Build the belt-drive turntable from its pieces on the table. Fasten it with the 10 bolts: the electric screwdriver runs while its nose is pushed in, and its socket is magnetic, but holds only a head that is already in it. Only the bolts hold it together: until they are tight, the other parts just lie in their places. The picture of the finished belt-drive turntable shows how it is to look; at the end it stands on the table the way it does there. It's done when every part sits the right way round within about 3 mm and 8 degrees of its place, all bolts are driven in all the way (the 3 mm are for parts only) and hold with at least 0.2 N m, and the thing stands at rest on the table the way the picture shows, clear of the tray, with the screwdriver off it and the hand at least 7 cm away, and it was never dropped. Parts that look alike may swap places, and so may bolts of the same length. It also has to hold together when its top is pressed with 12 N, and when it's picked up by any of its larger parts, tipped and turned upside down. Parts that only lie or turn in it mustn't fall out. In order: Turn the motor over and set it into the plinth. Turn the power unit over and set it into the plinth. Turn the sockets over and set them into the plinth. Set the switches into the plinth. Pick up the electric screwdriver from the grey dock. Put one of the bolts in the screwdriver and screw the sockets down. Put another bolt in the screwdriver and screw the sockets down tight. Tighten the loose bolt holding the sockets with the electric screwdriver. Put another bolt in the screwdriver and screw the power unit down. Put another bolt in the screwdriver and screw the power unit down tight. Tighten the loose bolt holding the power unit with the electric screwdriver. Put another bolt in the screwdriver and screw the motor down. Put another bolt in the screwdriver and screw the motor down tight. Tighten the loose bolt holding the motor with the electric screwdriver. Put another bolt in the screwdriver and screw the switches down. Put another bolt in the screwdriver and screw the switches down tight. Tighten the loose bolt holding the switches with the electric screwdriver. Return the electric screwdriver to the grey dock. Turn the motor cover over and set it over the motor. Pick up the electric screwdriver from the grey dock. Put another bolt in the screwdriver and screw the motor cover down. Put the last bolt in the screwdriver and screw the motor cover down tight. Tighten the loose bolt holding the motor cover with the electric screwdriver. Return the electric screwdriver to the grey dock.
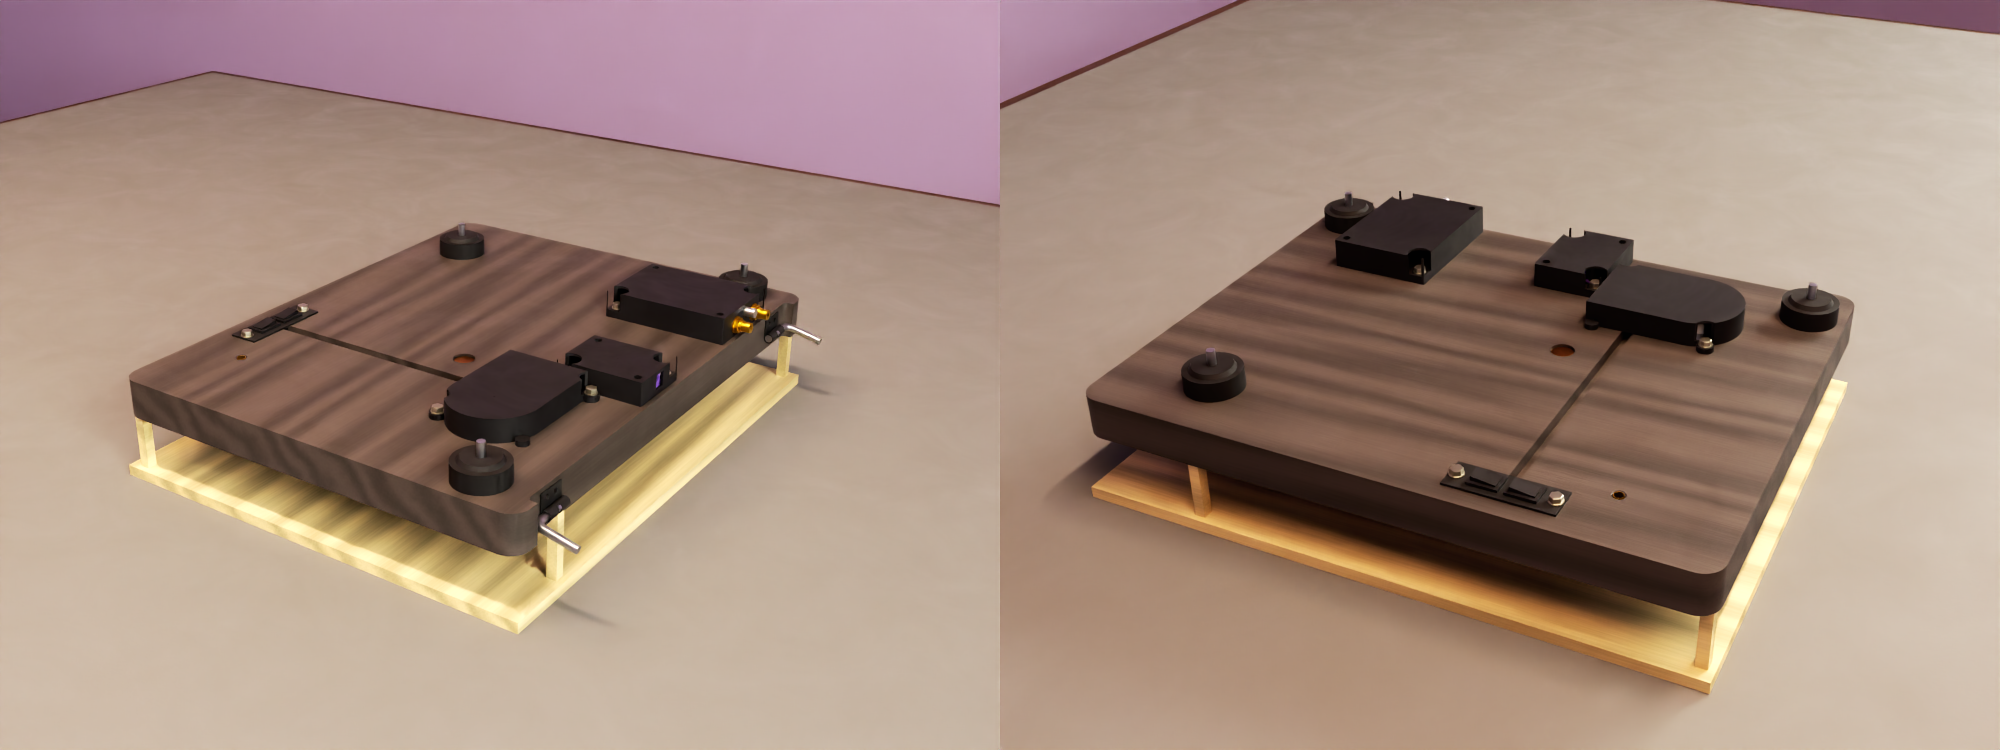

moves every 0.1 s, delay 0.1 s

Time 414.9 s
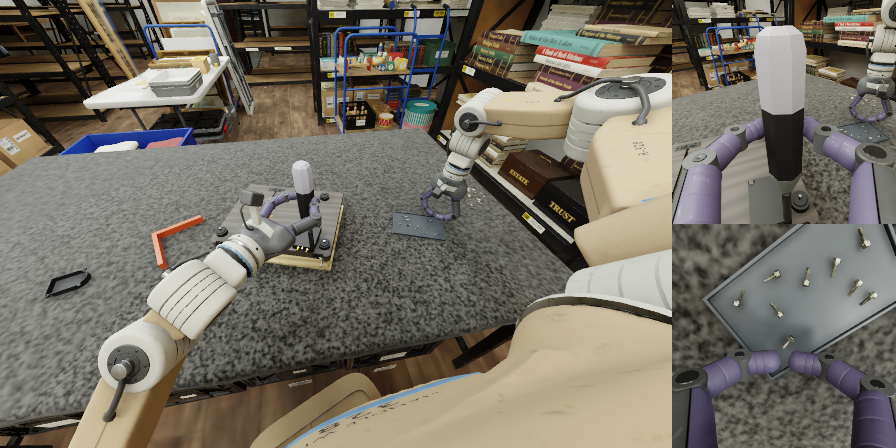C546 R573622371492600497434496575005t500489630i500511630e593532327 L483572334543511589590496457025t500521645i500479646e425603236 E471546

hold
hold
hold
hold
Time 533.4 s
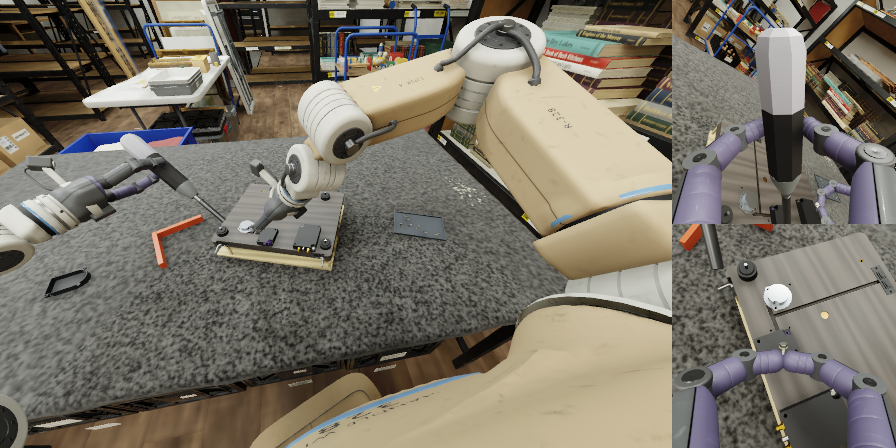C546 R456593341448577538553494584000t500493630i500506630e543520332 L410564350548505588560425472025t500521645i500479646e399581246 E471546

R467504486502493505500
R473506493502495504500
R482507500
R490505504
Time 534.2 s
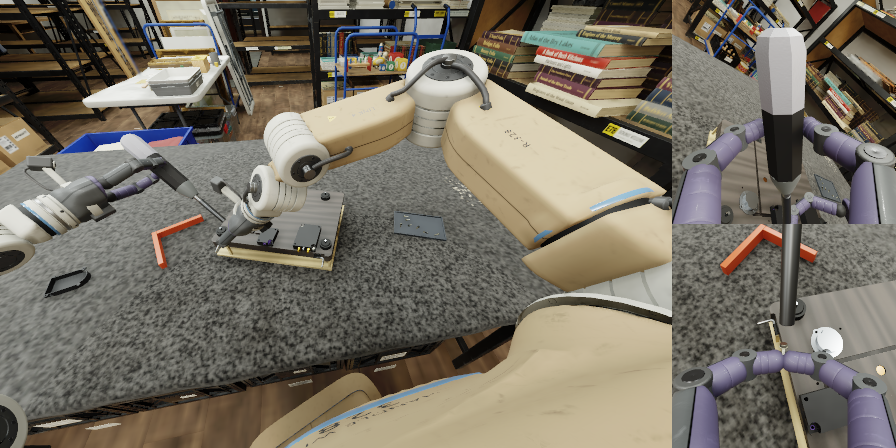C546 R438597337439572534544495590000t500493630i500506630e532527330 L410564350548505588560425472025t500521645i500479646e399581246 E471546

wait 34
R501498499
R499497500
R498496500
R498495501
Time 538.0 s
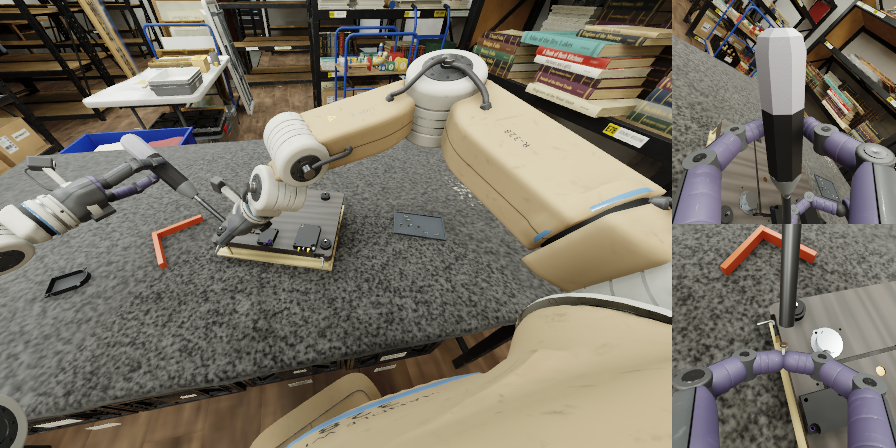C546 R438596337439572534544495589000t500493630i500506630e532527330 L410564350548505588560425472025t500521645i500479646e399581246 E471546

R498495501
R498495501
R499495501
R500496500
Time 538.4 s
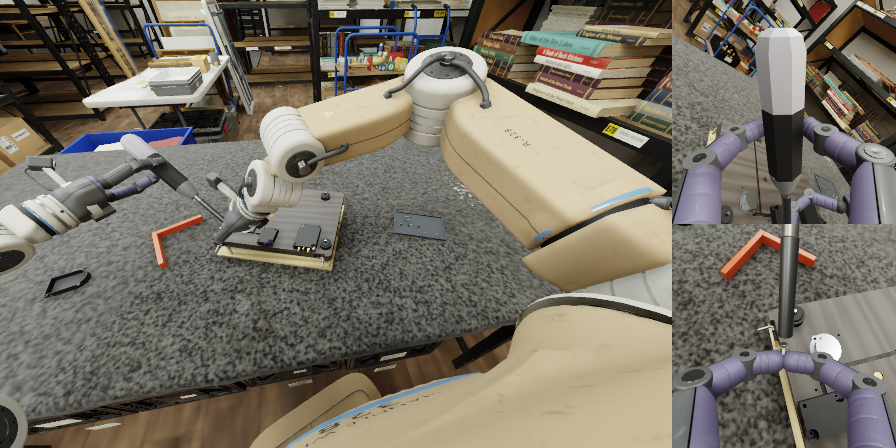C546 R436595338439572534544495590000t500493630i500506630e532526330 L410564350548505588560425472025t500521645i500479646e399581246 E471546

hold
R501498499
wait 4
Rt500503498i500495497
Rt500506496i500491494
Rt500507496i500489493
hold
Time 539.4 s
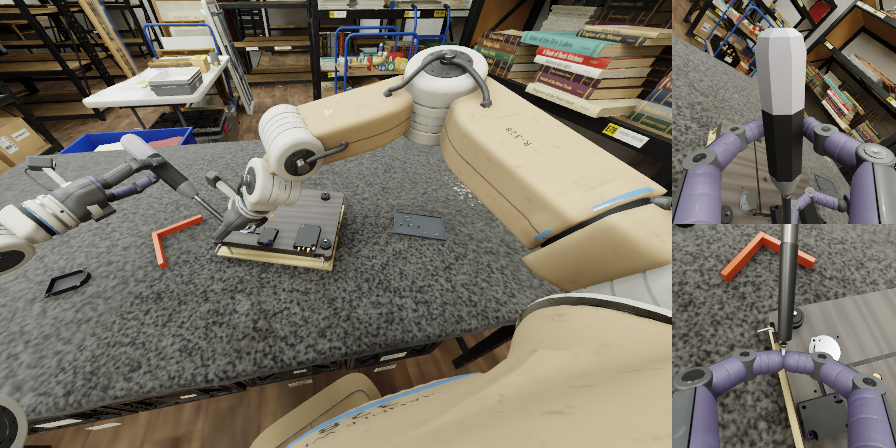C546 R436595338439572534544495590000t500493630i500506630e531526330 L410564350548505588560425472025t500521645i500479646e399581246 E471546

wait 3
Ri500488492
hold
R501498499501501499500
R500498499502503499500
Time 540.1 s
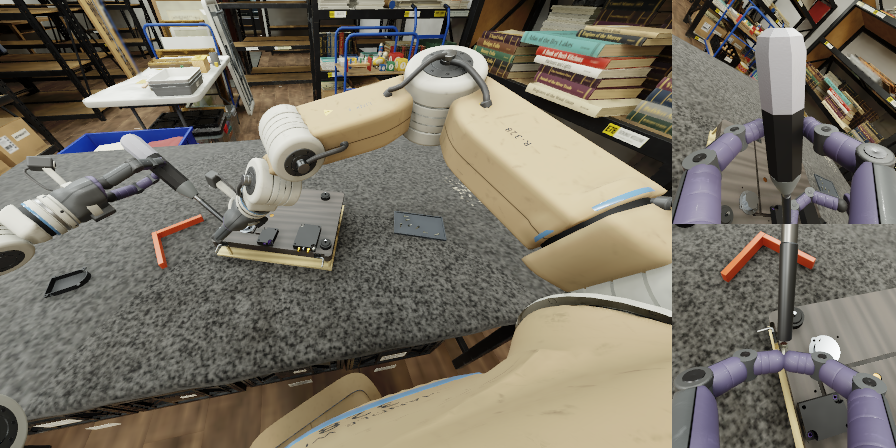C546 R436595338439572534544495590000t500493630i500506630e531526330 L410564350548505588560425472025t500521645i500479646e399581246 E471546

R499498499504505498500
R500498499506506497500
R500498499507506497500
R500498499507507497500
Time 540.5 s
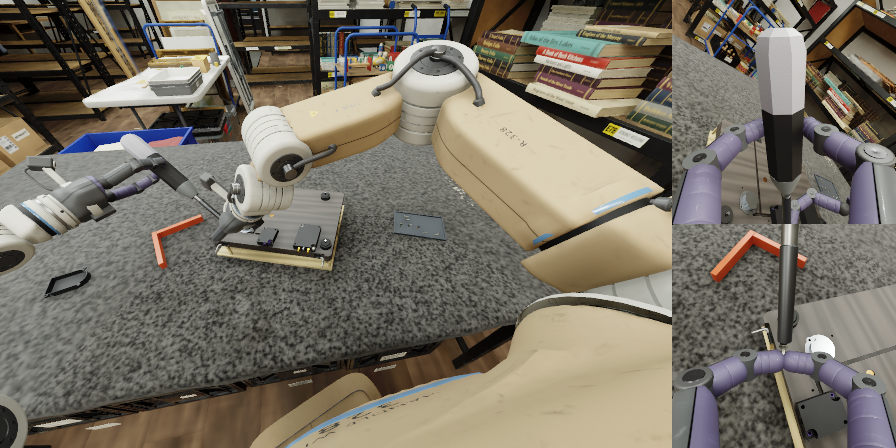C546 R436594338444572542550488586000t500493630i500506630e526524327 L410564350548505588560425472025t500521645i500479646e399581246 E471546

R500497499508508497500
R500498499508508497500
R501499498506507498500
R501498499505506498500
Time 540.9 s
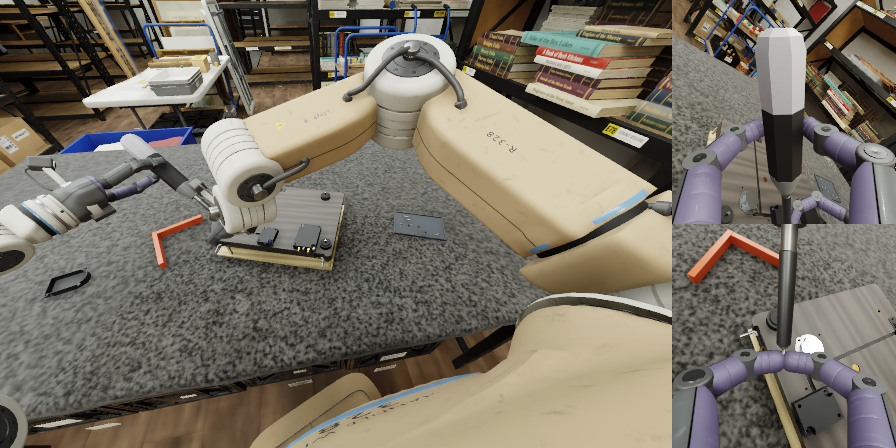C546 R436594339453569555558477578000t500493630i500506630e517523321 L410564350548505588560425472025t500521645i500479646e399581246 E471546

hold
R501498499500500500500
R502498499498497501500
R502498500496495502500
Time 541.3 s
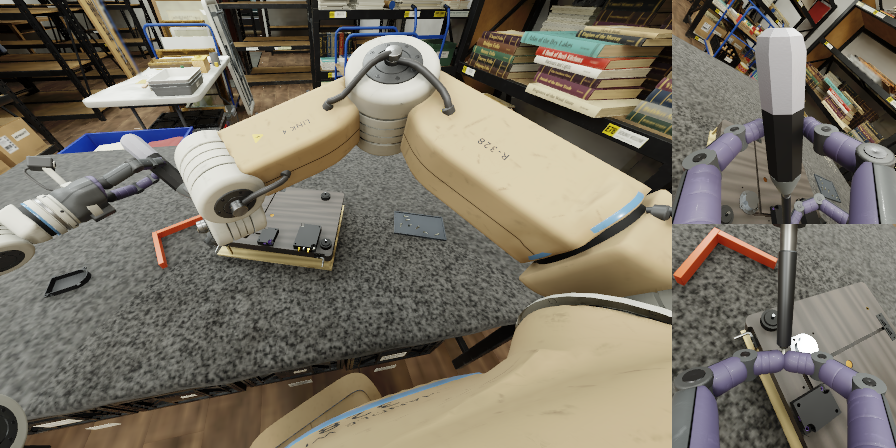C546 R436594339457567560561473575000t500493630i500506630e513523318 L410564350548505588560425472025t500521645i500479646e399581246 E471546

R502499500495495502500
R502499500495495502500
R501498500495495502500
R501498499495495503500
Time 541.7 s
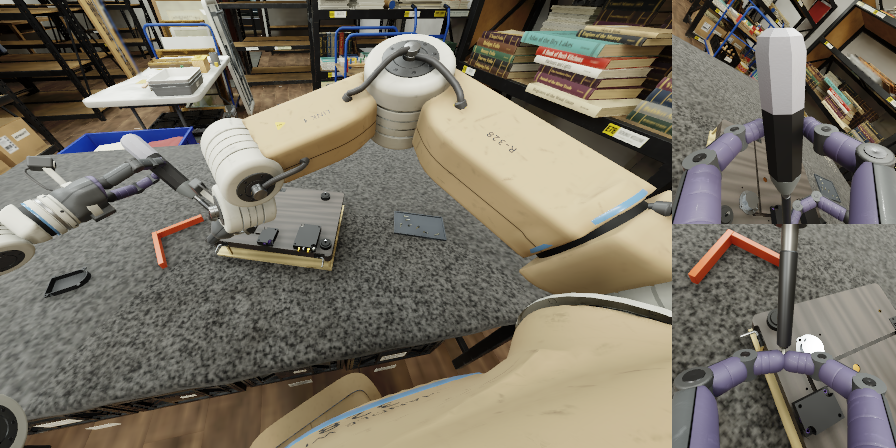C546 R436594339451570552556479580000t500493630i500506630e519523322 L410564350548505588560425472025t500521645i500479646e399581246 E471546

R502498499495495503500
R503499500495494502500
R502499500495494502500 L501497499500500500500
R502498500495495502500
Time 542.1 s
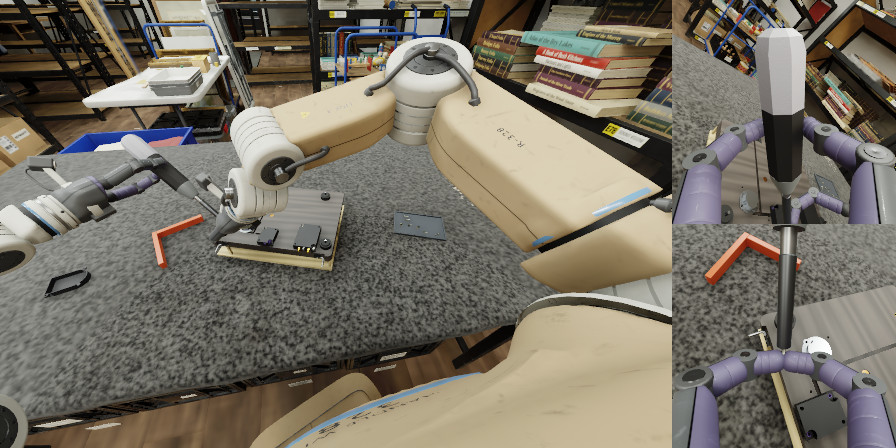C546 R435594339444571543550487586000t500493630i500506630e525524326 L410564350548505588560425472025t500521645i500479646e399581246 E471546

R502498500495495502500
R502499499495495502500
R502499499495495502500 Li500544472
R501499500495495503500
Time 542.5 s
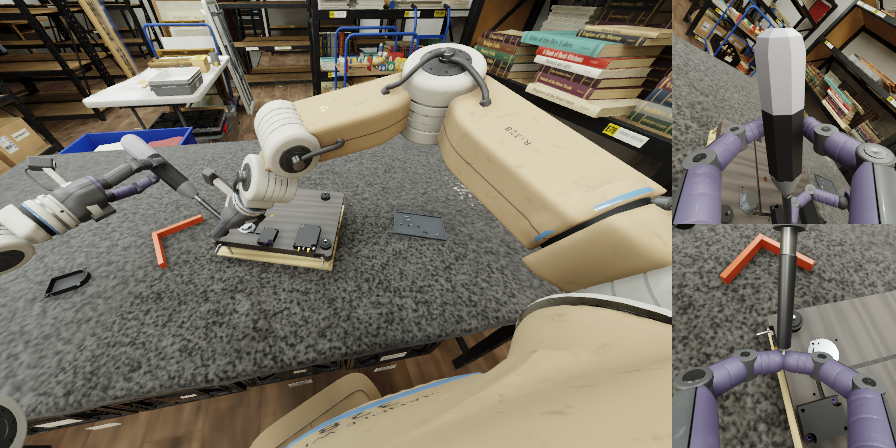C546 R435594338439572533544495590000t500493630i500506630e531525329 L410564350548506588560425472025t500521645i500479646e399581246 E471546

R501499500495495503500
R502499500495495502500
R502499499495495502500
R501498499495495502500
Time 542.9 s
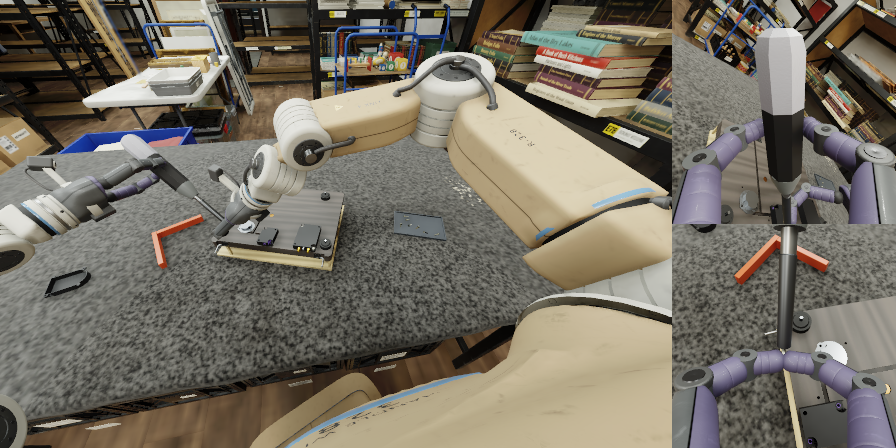C546 R435594338435572523537503593000t500493630i500506630e536528332 L410564350548506588560425472025t500521645i500479646e399581246 E471546

R501498500495495502500
R501499500495495502500
R501499499496496502500
R502498499497497502500
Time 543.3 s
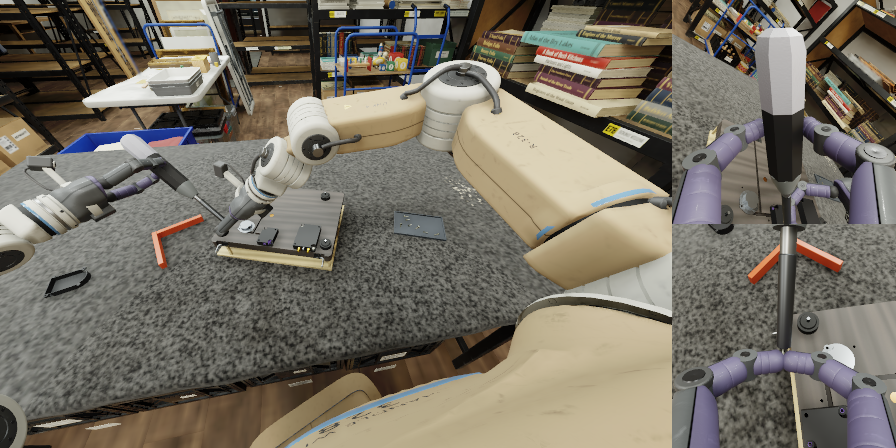C546 R435593338431572513529511595000t500493630i500506630e539530333 L410564350548506588560425472025t500521645i500479646e399581246 E471546

hold
R501499499499499501500
R501499499
hold
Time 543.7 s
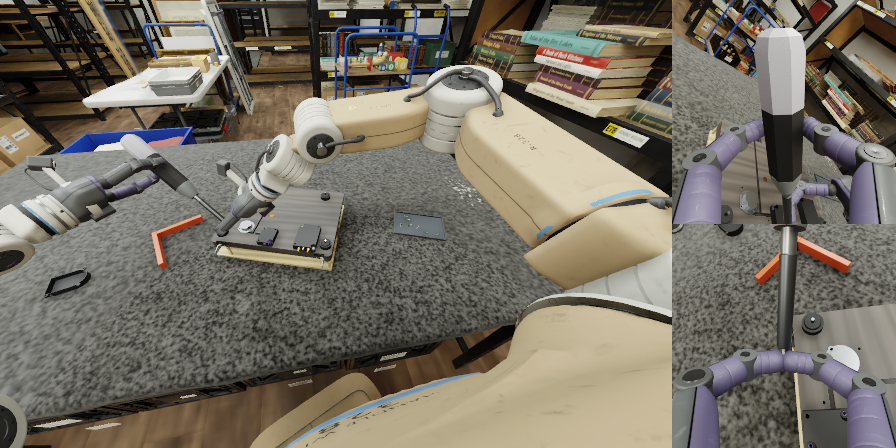C546 R435593338430571508526515595000t500493630i500506630e541531334 L410564350548506588560425472025t500521645i500479646e399581246 E471546

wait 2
R501499499t500504498i500493496 Lt500471487
R500499499t500501499i500499499
Rt500498500i500502500
Rt500496500i500504500
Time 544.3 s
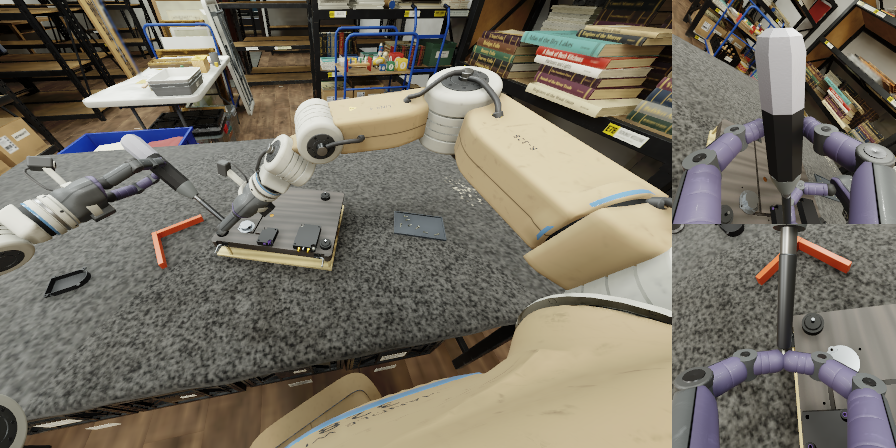C546 R435593338430571508526515595000t500493630i500506631e541531334 L410564350548506588560425472025t500521645i500479646e399581246 E471546

Rt500496500i500504500
Ri500504500
hold
hold
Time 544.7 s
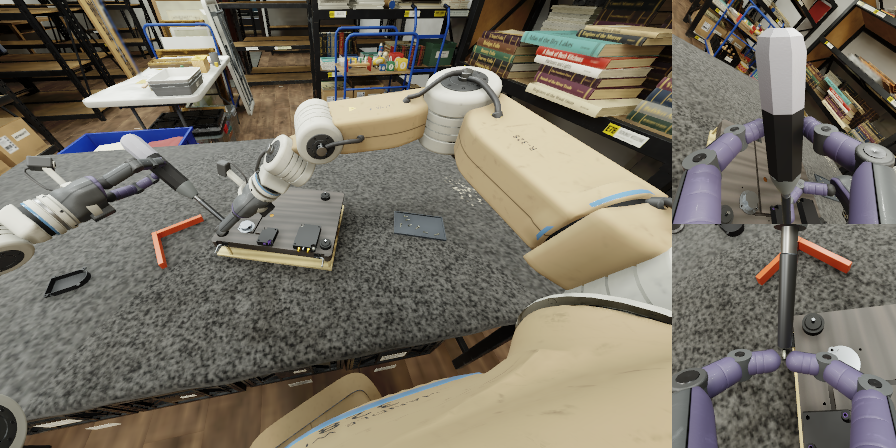C546 R435593338430571508526515595004t500489630i500510630e541531334 L410564350548506588560425472025t500521645i500479646e399581246 E471546

hold
Lt500471486
hold
R501499499
R502500499
R503500499
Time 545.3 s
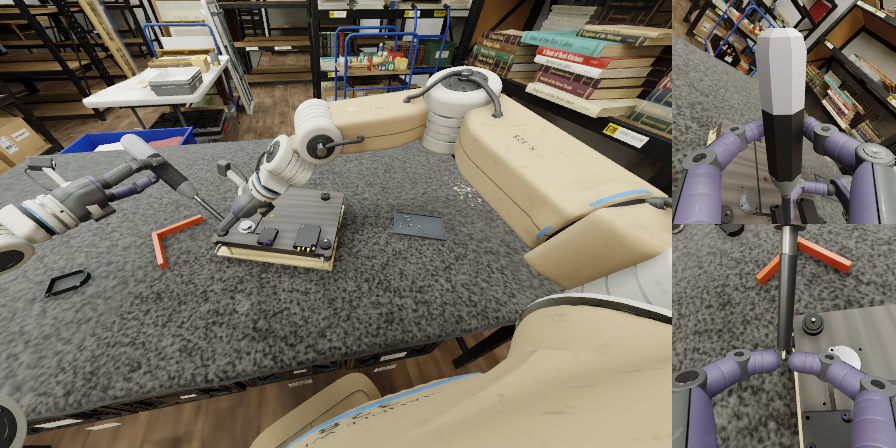C546 R435594338430571508526515595006t500489630i500511630e541531334 L410564350548506588560425472025t500521645i500479646e399581246 E471546

R503500498
R503501498
R503502498
R504502497
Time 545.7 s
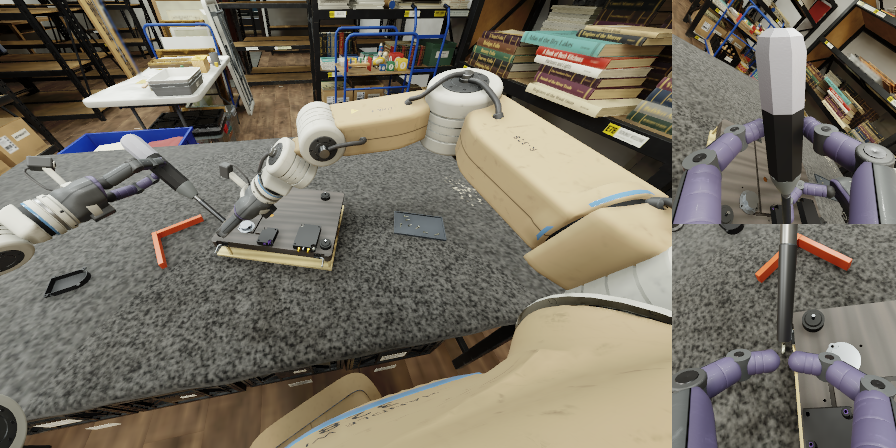C546 R436595337430571508526515595006t500489630i500511630e542532334 L410564350548506588560425472025t500521645i500479646e399581246 E471546

R505502496
R505503495
R503502496
hold
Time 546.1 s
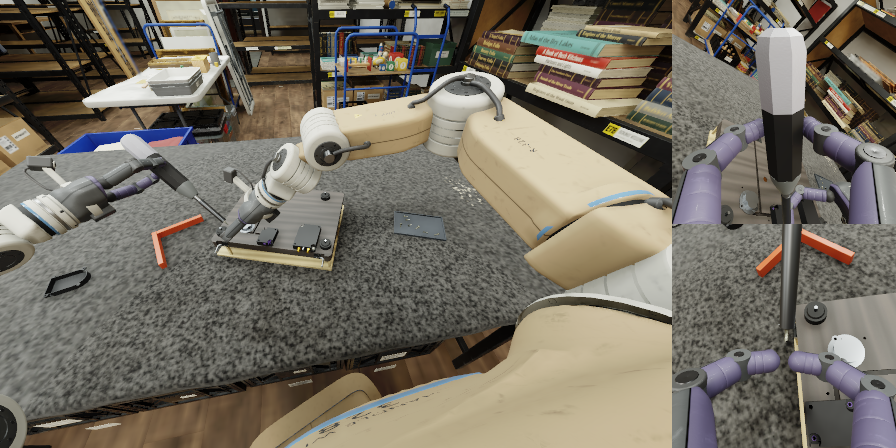C546 R438596336430571508526515595006t500489630i500511630e543533334 L410564350548506588560425472025t500521645i500479646e399581246 E471546

R501499499
hold
hold
hold
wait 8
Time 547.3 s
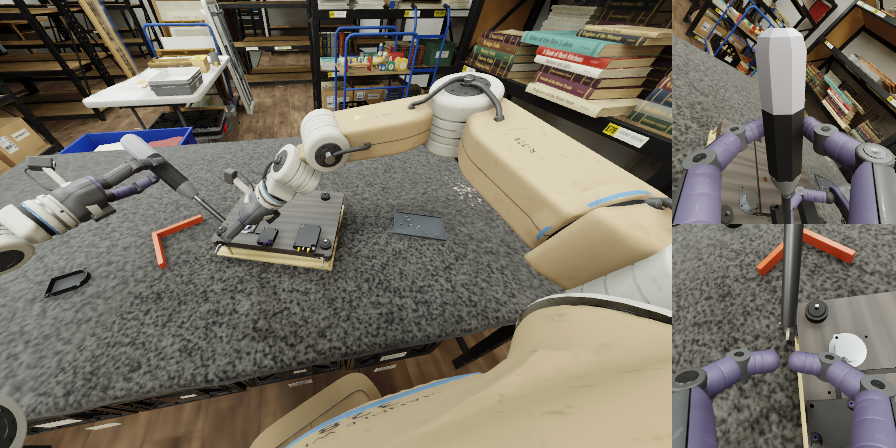C546 R438597336430571508526515595006t500489630i500511630e543533334 L410564350548506588560425472025t500521645i500479646e399581246 E471546

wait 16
Li500544473
hold
hold
hold
hold
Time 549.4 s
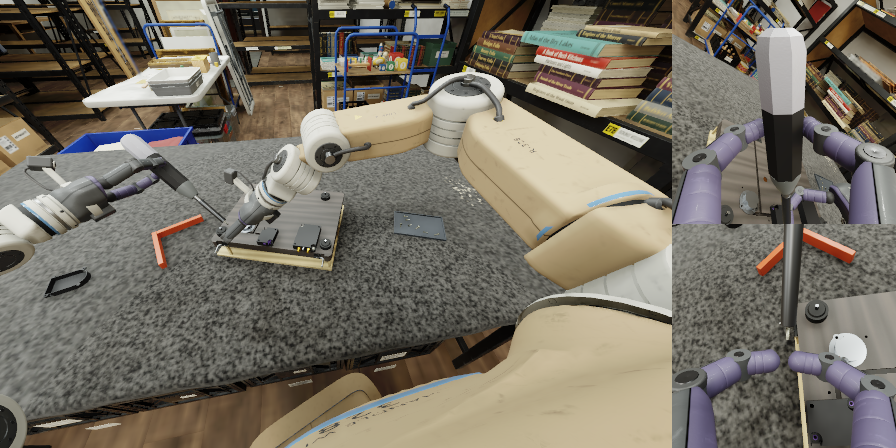C546 R438597336430571508526515595006t500489630i500511630e543533334 L410564350548506588560425472025t500521645i500479646e399581246 E471546

hold
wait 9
R504497500500502499500
R511496501500506498500
R519493503500511497500 L505497497501500502500
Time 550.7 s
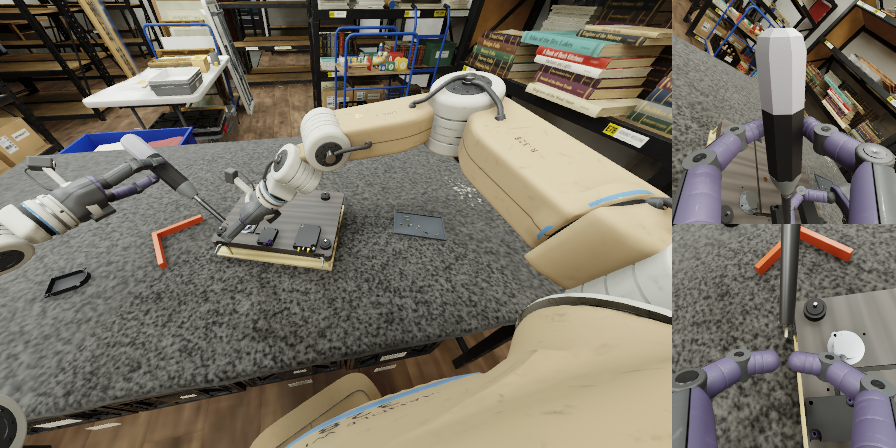C546 R439596336431571510529515595006t500489630i500511630e543533334 L410564350548506588560425472025t500521645i500479646e399581246 E471546

R529491505499516496500 L514496496502500506500
R536489506498521495500e510480498 L524495493504500510500
R542488508497525493500 L533494490506501514500
R545487508497527492500 L539494489508501516500
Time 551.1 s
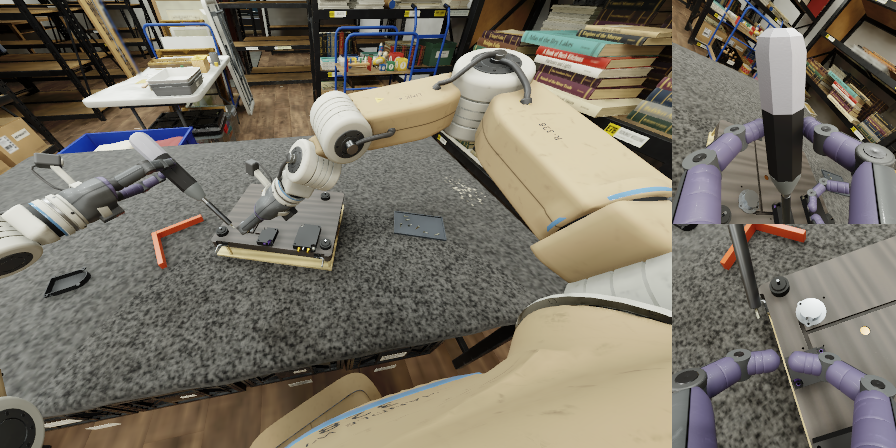C546 R452593339440576525553515583006t500489630i500511630e548527334 L417563348547507588568434469025t500521645i500479646e401584245 E471546

R545486509497528492500 L542493490508501518500
R544487510496528492500 L542493490508501518500
R545487509495528493500e500474490 L543493489509501518500
R545487509494528494500e502467486 L544493489509501519500
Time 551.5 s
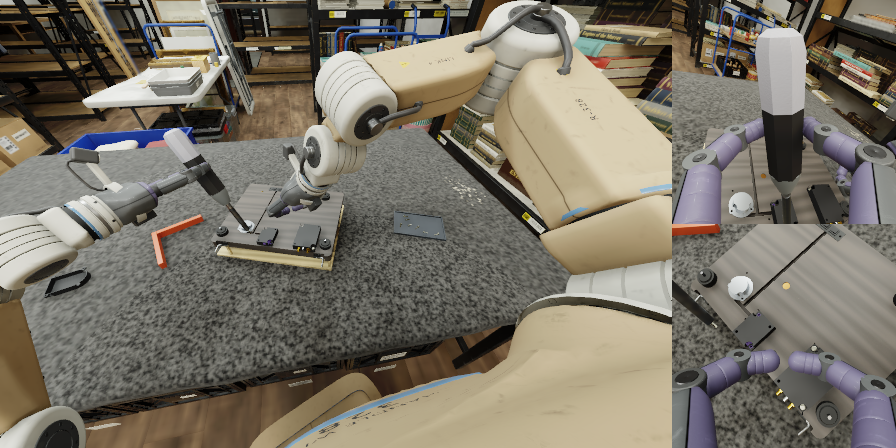C546 R472588345462583541584512554006t500489630i500511630e551516332 L435562344546509588583459461025t500521645i500479646e409590244 E471546

R546487510493529494500e504464482 L546493488509501520500
R545490510493528494500e504468482 L541496488508501518500
R544495510493528495500e505478486 L532502491507501514500
R544501510493529496500 L522507493505501509500
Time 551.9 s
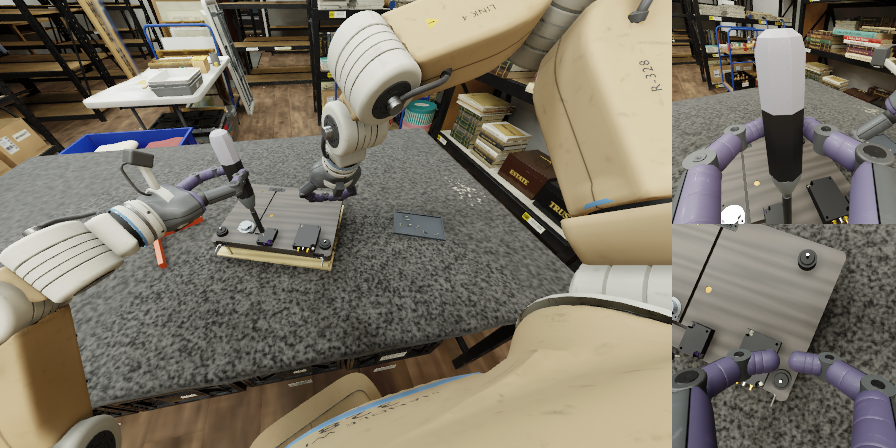C546 R493584350486589543599509513006t500489630i500511630e554502325 L453561339544510589590490457025t500521645i500479646e418595243 E471546

R543511510492528497500 L510510496502500504500
R542518510492529499500 L503508498
R541520509492528499500
R542521509492528499500
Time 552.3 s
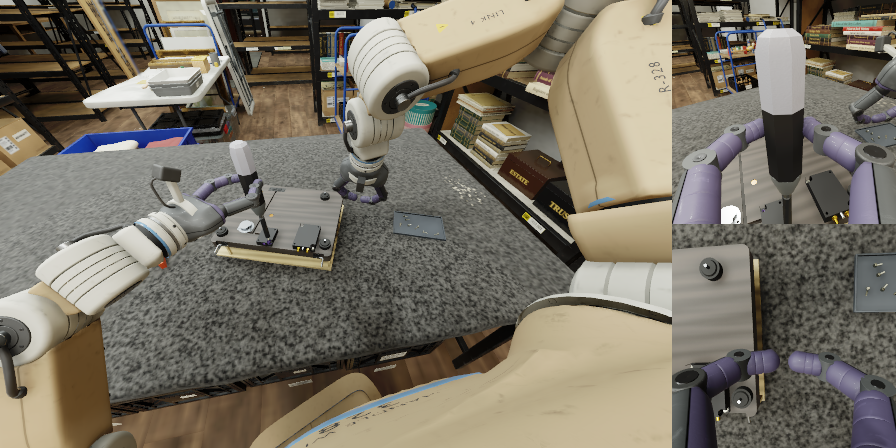C546 R513590355505594534595506470006t500489630i500511630e560502325 L457565338543510590590496457025t500521645i500479646e422599240 E471546

R542520510493528500500e517515507
R542520510493528502500
R541520509493527503500
R542521509494527504500
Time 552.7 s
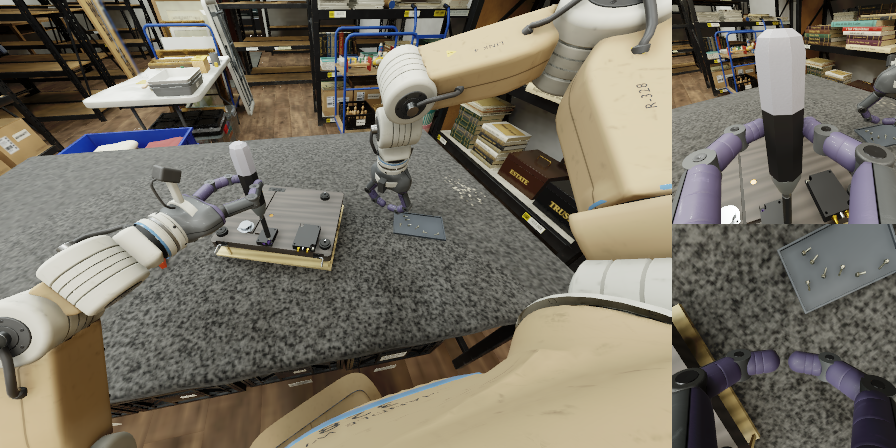C546 R532600360514597518574502433006t500489630i500511630e569510328 L457565338543510590590496457025t500521645i500479646e422599240 E471546

R542521510495527504500
R542521510495527504500
R540521509495526504500
R532521507496521504500
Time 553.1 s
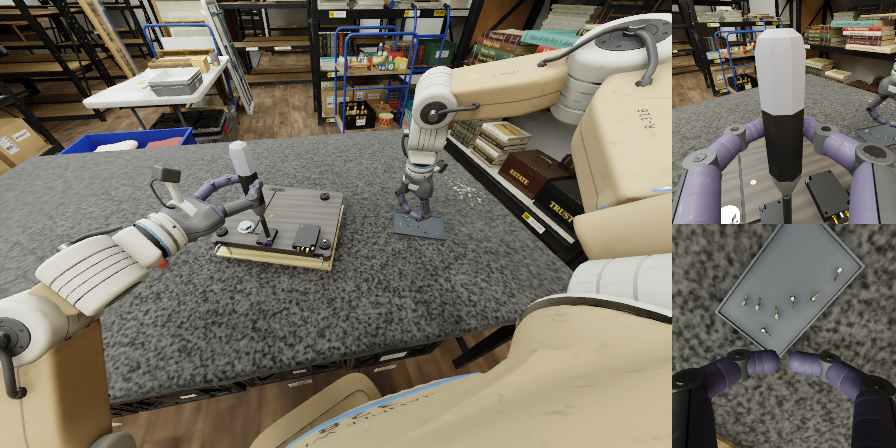C546 R551611364512599503540498408006t500489630i500511630e581519328 L457565338543510590590496457025t500521645i500479646e422599240 E471546

R518521503498512502500
R506518500
R500513499500501500500
R499507499
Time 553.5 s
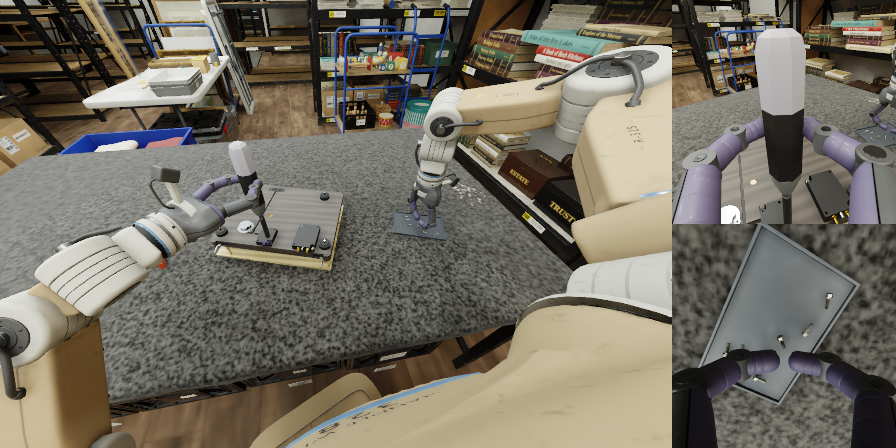C546 R558620365509600498525496403006t500489630i500511630e586526328 L457565338543510590590496457025t500521645i500479646e422599240 E471546

R500502499501500500500
hold
hold
hold
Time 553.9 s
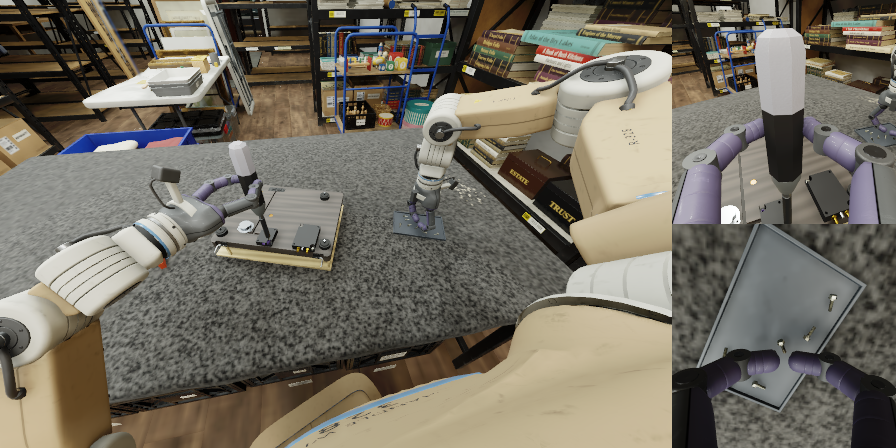C546 R558622366509600498525496403006t500489630i500511630e586527329 L457565338543510590590496457025t500521645i500479646e422599240 E471546

R499498498
hold
hold
hold
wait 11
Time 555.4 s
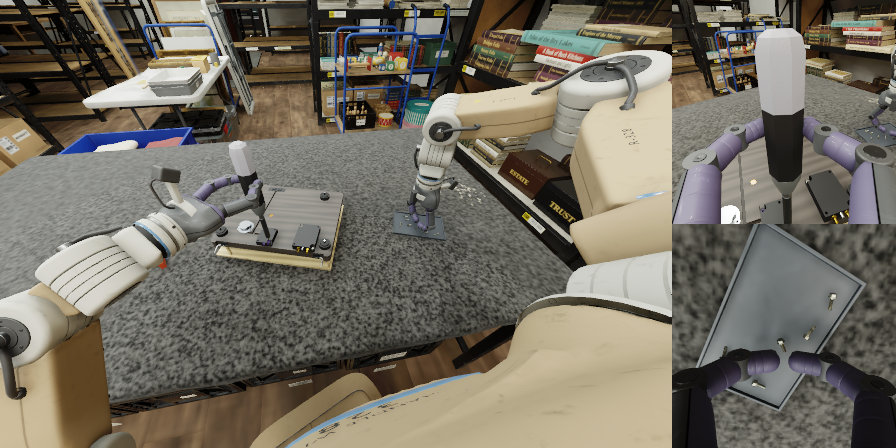C546 R558622365509600498525496403006t500489630i500511630e586527329 L457565338543510590590496457025t500521645i500479646e422599240 E471546

hold
hold
hold
hold
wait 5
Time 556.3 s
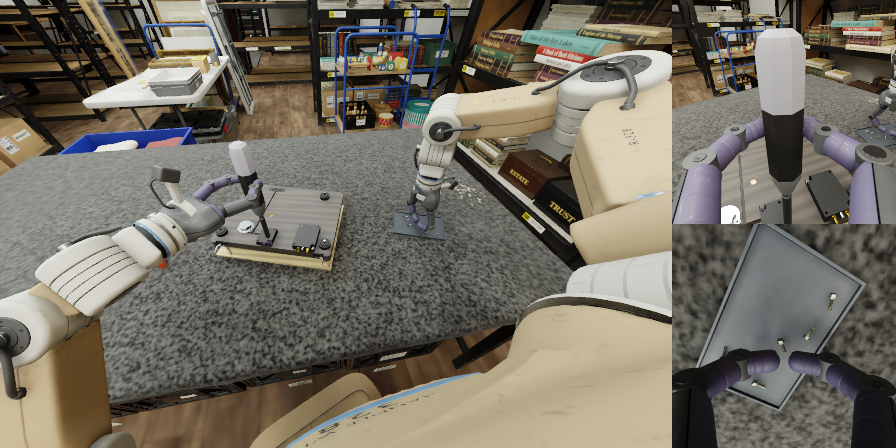C546 R558622365509600498525496403006t500489630i500511630e586527329 L457565338543510590590496457025t500521645i500479646e422599240 E471546

hold
L499501498
L499504498
L499505499
L499505499
